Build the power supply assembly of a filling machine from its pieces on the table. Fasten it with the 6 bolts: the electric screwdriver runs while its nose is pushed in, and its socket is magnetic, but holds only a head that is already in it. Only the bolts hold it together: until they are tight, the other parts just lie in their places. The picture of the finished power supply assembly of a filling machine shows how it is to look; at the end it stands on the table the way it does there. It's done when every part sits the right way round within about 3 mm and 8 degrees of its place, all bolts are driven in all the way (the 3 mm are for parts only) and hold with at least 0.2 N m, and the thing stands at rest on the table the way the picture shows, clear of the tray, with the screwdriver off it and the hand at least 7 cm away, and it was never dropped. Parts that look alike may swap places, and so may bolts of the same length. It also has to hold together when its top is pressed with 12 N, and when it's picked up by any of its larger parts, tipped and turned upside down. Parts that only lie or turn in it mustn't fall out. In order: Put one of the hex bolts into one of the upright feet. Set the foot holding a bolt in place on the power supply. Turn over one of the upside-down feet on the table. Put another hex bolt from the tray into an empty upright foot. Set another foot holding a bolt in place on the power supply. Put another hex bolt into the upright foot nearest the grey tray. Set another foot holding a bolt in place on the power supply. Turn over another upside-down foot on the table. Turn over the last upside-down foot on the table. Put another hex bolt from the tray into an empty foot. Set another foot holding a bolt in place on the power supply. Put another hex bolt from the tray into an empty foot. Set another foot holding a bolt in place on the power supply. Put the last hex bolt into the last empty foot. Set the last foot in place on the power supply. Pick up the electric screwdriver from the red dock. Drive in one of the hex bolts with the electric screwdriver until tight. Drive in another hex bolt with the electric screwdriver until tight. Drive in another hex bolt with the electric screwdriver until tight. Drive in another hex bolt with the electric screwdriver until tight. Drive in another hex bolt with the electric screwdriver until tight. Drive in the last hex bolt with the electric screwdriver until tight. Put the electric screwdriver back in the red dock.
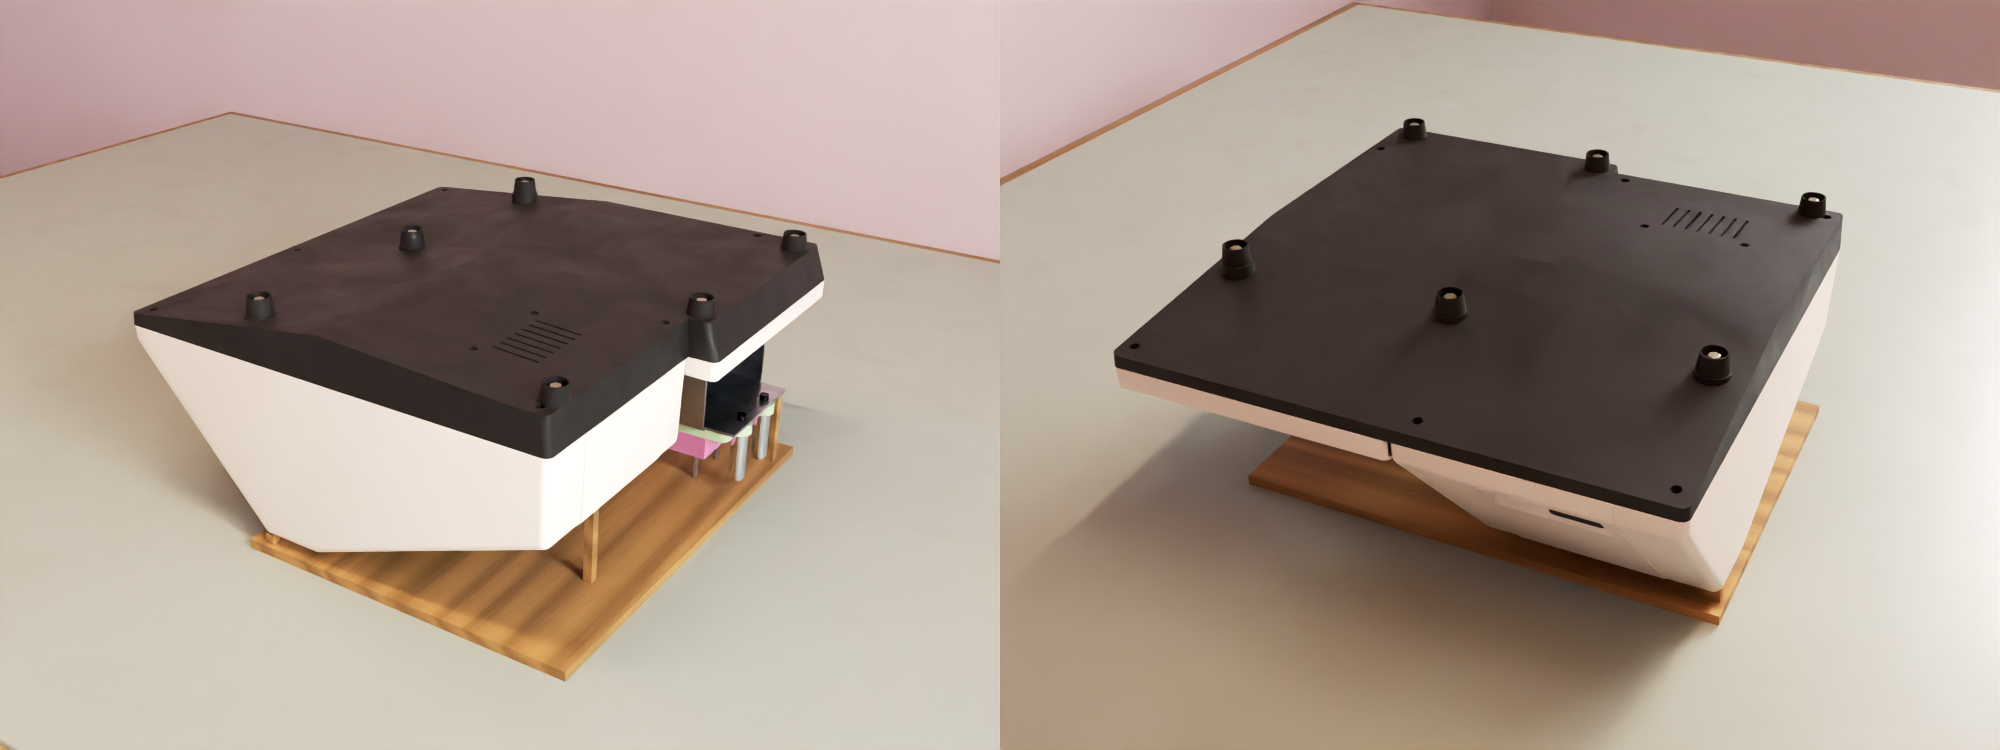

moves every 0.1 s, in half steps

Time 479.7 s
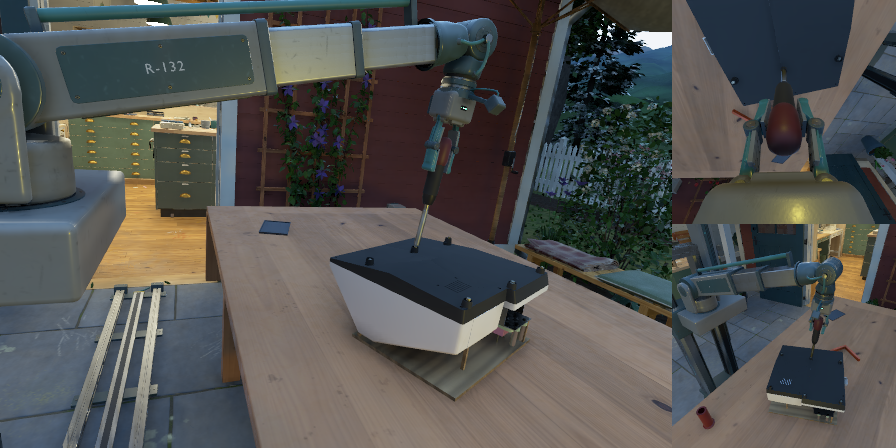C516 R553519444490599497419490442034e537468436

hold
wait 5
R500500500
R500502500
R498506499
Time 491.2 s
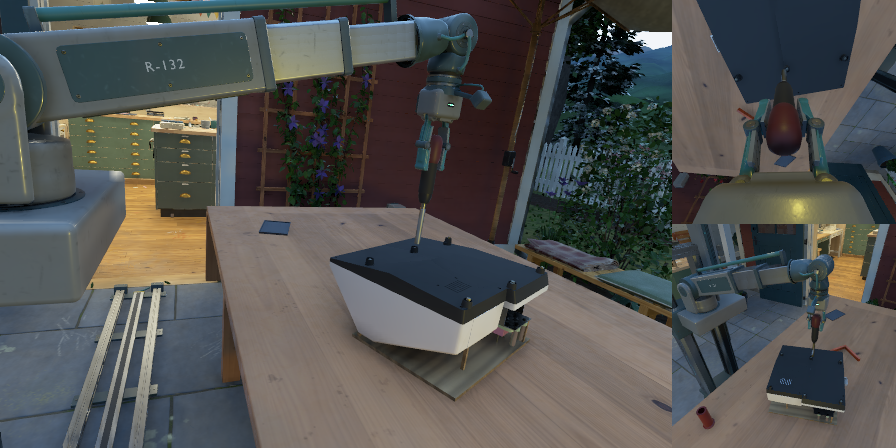C516 R551518446500600499418499442034e529467435

R567466572
R573470577
R570472575
R562476569
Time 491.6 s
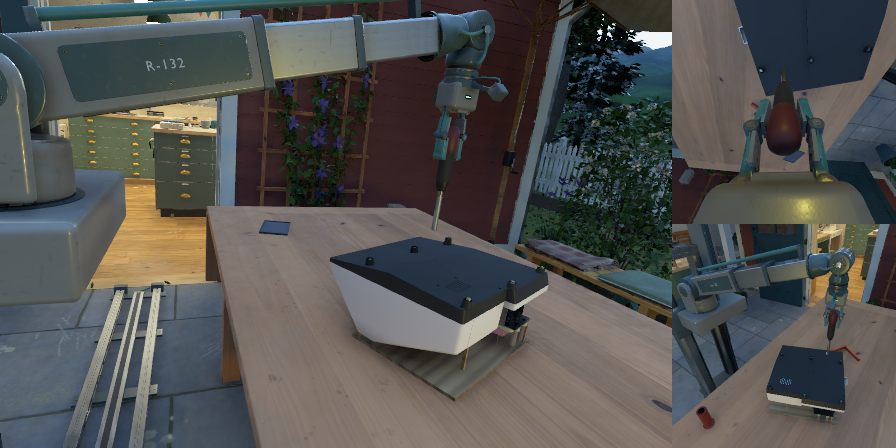C516 R562513458499600499419499442034e540462445

R554484559
R543490549
R533496538
R523498528
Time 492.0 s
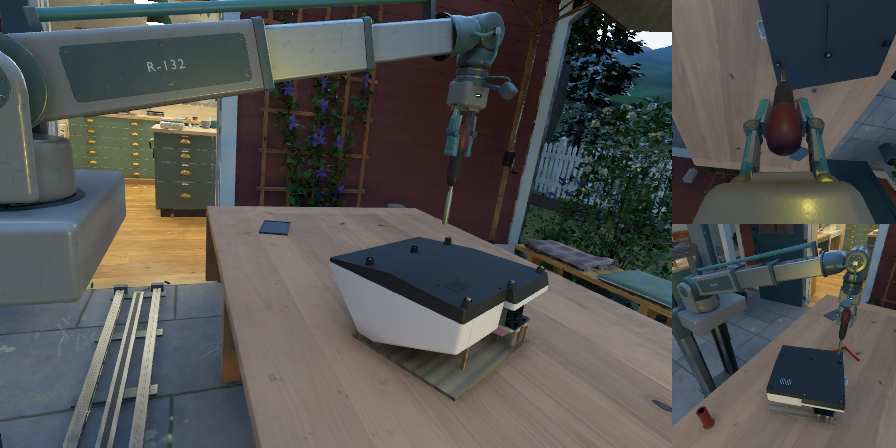C516 R569512466500600499418499442034e548460453

R515500518
hold
hold
hold
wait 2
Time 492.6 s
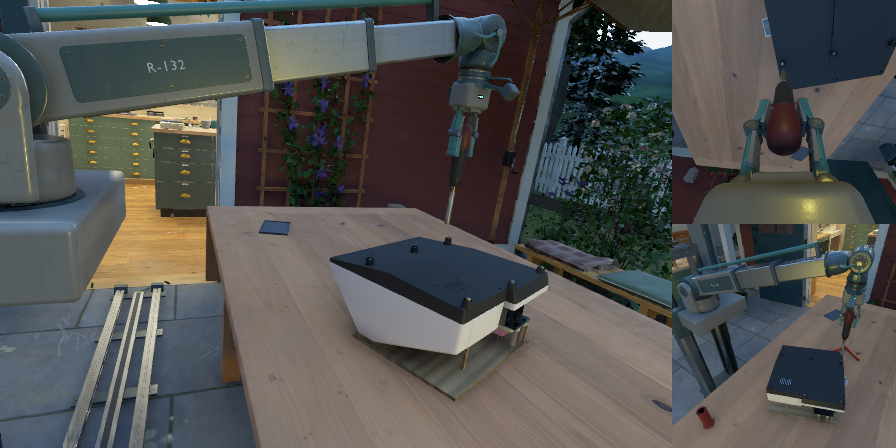C516 R570512467500600499418499442034e549461455

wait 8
R507504500501500503500
R514512499499500506500
R523520500497498510500
R528524500496498511500
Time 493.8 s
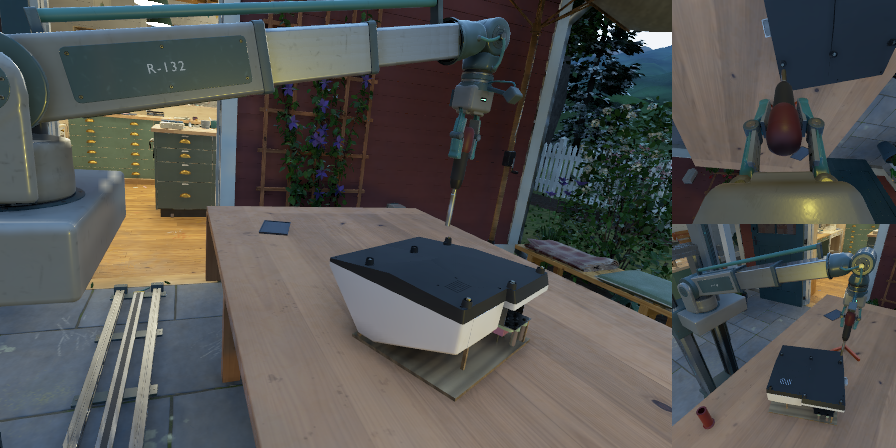C516 R572514467497600499419497442034e553462456

R530524501495500513500
R528522500496500514500
R523516500496500511500
R517512498498500508500
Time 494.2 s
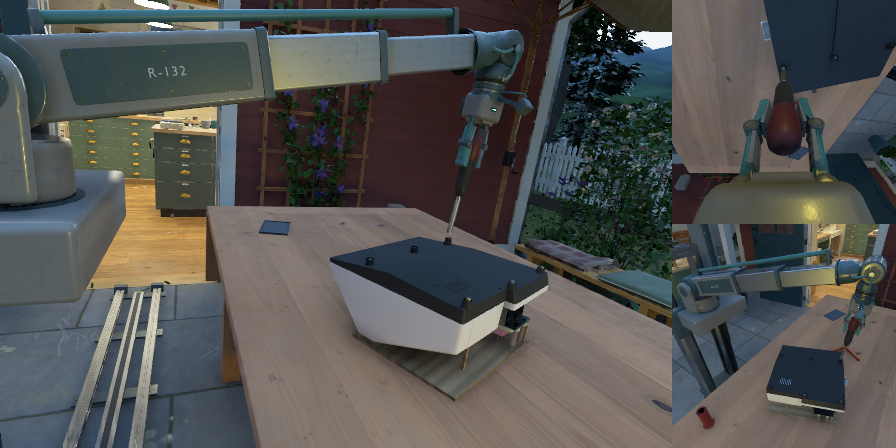C516 R576517467491600497419491442034e561466458

R510508499
R503506499
hold
hold
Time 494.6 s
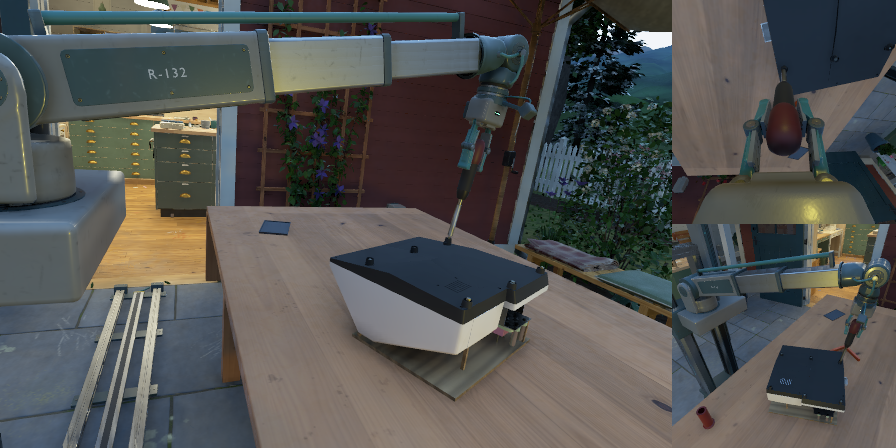C516 R577519467488599496420488442034e563467458

hold
hold
hold
hold
hold
hold
hold
hold
R499498497
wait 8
R500500500
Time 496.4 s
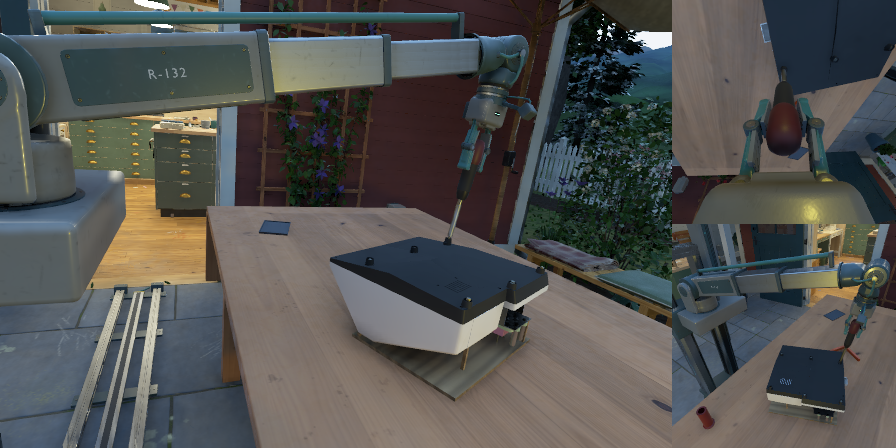C516 R577519467488599496420488442034e563467458

R498504499
R497508501
R497510501
R498512499499500502500
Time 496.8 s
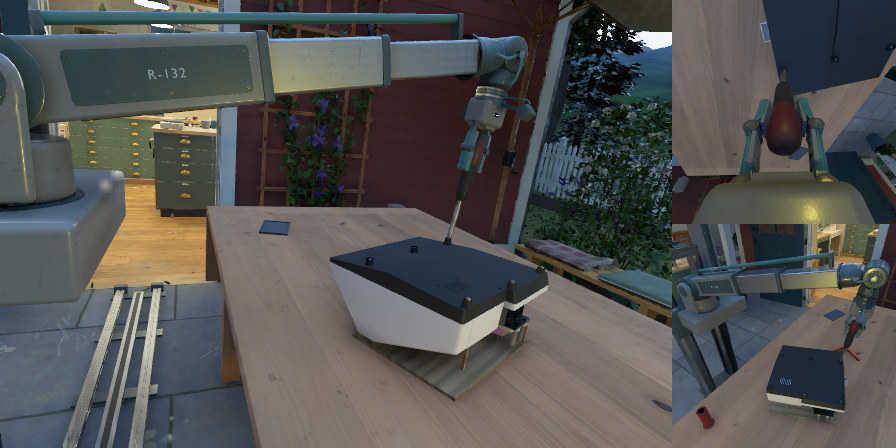C516 R577520467488599496419488442034e562468458

R498510499
R500506500
hold
R500504500
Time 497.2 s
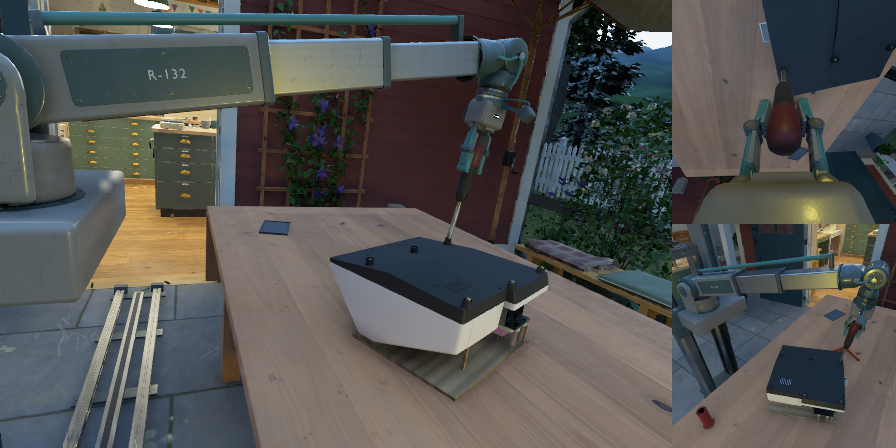C516 R577520467488599496420488442034e563468458

R498506499
hold
R498506499
hold
hold
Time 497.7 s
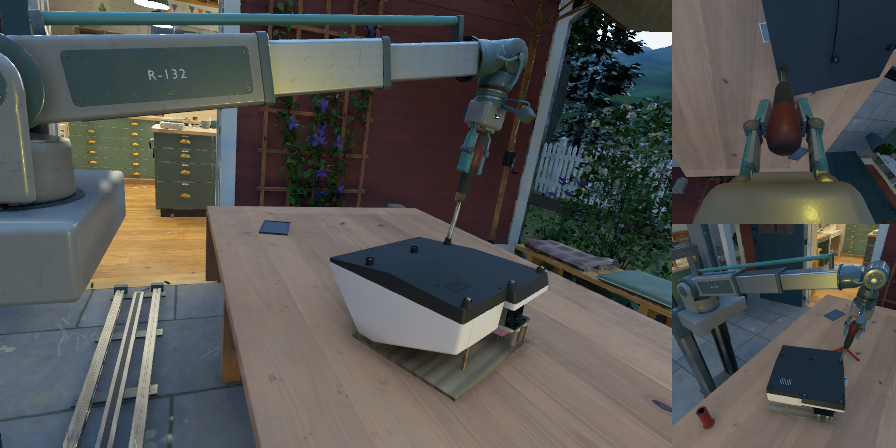C516 R577520467488599496420488442034e563468458

hold
hold
hold
hold
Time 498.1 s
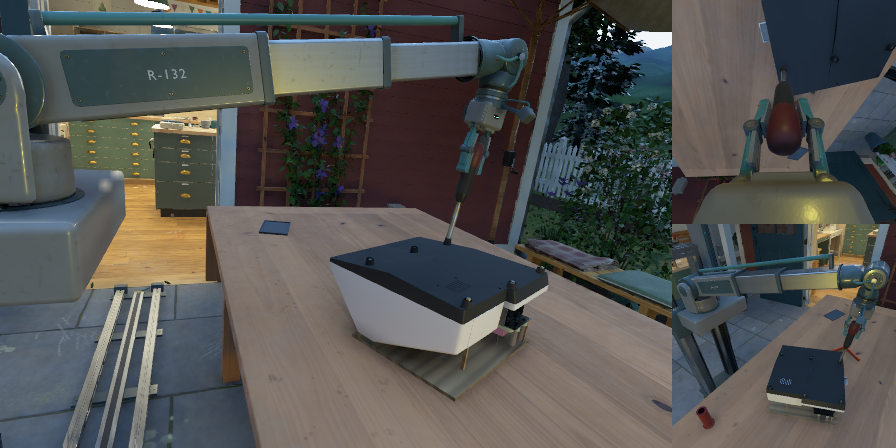C516 R577520467487599496420487442034e563468458

R498504499501500498500
R490504497501500494500
R481502496503500488500
R475502495505500484500
